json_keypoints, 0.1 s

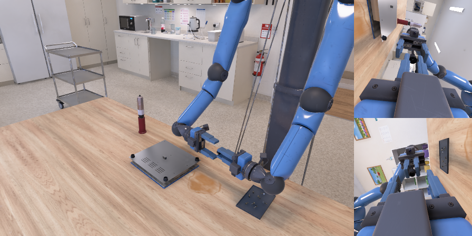R 399 -30 150, 0 100 0, 0 0 -100, 64. L 401 12 152, 0 -100 0, 0 0 100, 18. Base. Camera 1034 516 694, -56 -70 -44, -78 63 0
{"right": {"points": [399.7, -150.0, 150.7, 399.6, -29.9, 192.5, 399.2, -30.1, 108.4]}, "left": {"points": [401.2, 131.7, 152.1, 401.1, 11.8, 171.4, 400.9, 11.7, 133.5]}, "base": [0.0, 0.0, 0.000]}

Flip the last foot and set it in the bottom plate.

{"right": {"points": [399.8, -144.9, 152.5, 399.7, -24.8, 176.2, 399.4, -24.9, 128.1]}, "left": {"points": [401.2, 131.8, 152.1, 401.0, 11.8, 162.6, 400.9, 11.8, 142.3]}, "base": [0.0, -0.1, 0.000]}
